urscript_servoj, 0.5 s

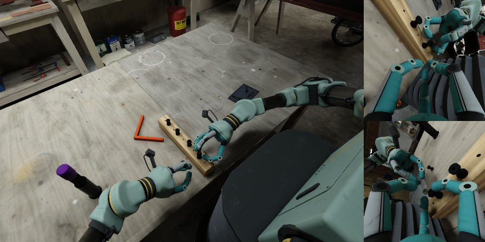R joints 42 42 -74 114 -78 30 -69, 366 39 97, -2 96 -27, 0 -27 -96, 32, tips 0 -24 132, 21 12 132, -20 12 132. L joints 46 64 -75 124 -83 40 -68, 345 109 93, 1 -85 -53, 1 -53 85, 11, tips 0 14 147, 12 -6 147, -12 -6 146. Torso joints 340. Base. Camera 151 245 661, 51 -35 -78, -61 -79 -5
servoj([0.7324, 0.7248, -1.2922, 1.9873, -1.3672, 0.5300, -1.2121]) # right
rq_move(198) # right
set_thumb([0.000, -0.024, 0.132]) # right
set_index([0.021, 0.012, 0.132]) # right
set_middle([-0.020, 0.012, 0.132]) # right
servoj([0.8111, 1.1146, -1.3110, 2.1623, -1.4494, 0.6971, -1.1822]) # left
rq_move(235) # left
set_thumb([0.000, 0.014, 0.147]) # left
set_index([0.012, -0.006, 0.147]) # left
set_middle([-0.012, -0.006, 0.146]) # left
set_torso([0.340])
set_base([0.000, 0.000, 0.0000])

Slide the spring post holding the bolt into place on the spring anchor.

servoj([1.2065, 0.6156, -1.5807, 2.1723, -2.1734, 0.9477, -0.1686]) # right
set_middle([-0.021, 0.011, 0.132]) # right
servoj([0.8108, 1.1151, -1.3108, 2.1626, -1.4484, 0.6971, -1.1831]) # left
rq_move(234) # left
set_index([0.012, -0.007, 0.147]) # left
set_middle([-0.012, -0.007, 0.146]) # left
